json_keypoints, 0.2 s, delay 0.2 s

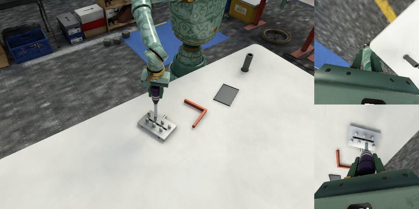R 283 -698 196, -1 1 -100, -87 -50 0, 37. L 400 361 266, 0 0 -100, 30 -95 0, 24. Base. Camera 758 -1227 911, -45 51 -74, 75 66 0
{"right": {"points": [283.7, -698.9, 316.4, 307.8, -683.8, 196.4, 258.3, -712.4, 196.5]}, "left": {"points": [399.9, 360.8, 386.3, 406.1, 340.2, 266.2, 393.0, 382.4, 266.4]}, "base": [0.0, 0.0, 0.000]}

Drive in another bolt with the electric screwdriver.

{"right": {"points": [284.1, -698.8, 311.6, 303.8, -686.3, 191.6, 263.0, -709.9, 191.7]}, "left": {"points": [400.3, 359.9, 386.7, 406.5, 339.4, 266.6, 393.4, 381.5, 266.8]}}
